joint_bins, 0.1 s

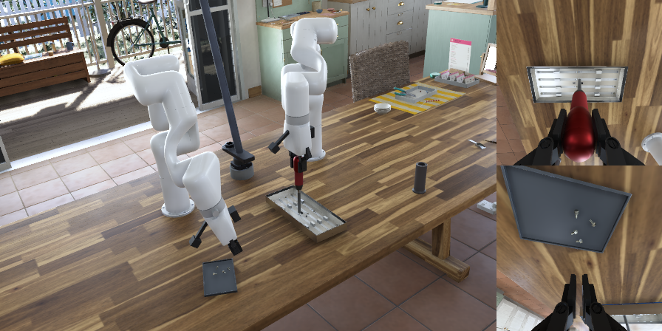R joints -10 5 3 138 31 36 73, 493 -339 85, 11 29 -95, -96 26 -3, 8. L joints 27 5 18 112 -1 63 -48, 410 -19 219, -1 -1 -100, -100 7 1, 35. Camera 1476 -857 920, -76 46 -46, 55 83 -8

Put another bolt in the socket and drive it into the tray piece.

129 128 126 128 122 127 156 26 128 128 128 128 128 128 128 0
